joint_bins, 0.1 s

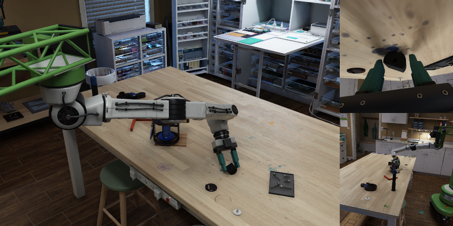R joints 42 80 -117 32 -108 90 -56, 822 -377 27, -42 -53 -74, 78 -62 0, 51. Torso joints 380. Base. Camera -349 -825 896, 76 48 -44, 53 -85 -2

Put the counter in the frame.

128 128 128 129 128 128 129 139 128 128 128 128
